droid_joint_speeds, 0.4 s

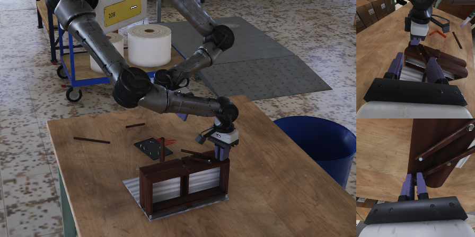R joints 53 11 -81 61 56 -74 -29, 552 -50 179, 0 0 -100, -99 16 0, 10. L joints 46 23 -109 113 -32 -83 -81, 392 -4 274, 90 -25 -36, -27 -96 0, 54. Torso joints 583. Base. Camera 1321 -1507 1174, -49 74 -46, 83 56 2

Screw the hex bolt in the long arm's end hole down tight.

[0.15, 0.02, -0.31, 0.00, 0.25, 0.15, -2.11, 0.90, 0.00, 0.00, 0.00, 0.00, 0.00, 0.00, 0.00, 0.42, -0.001, 0.000, 0.000, 0.000]
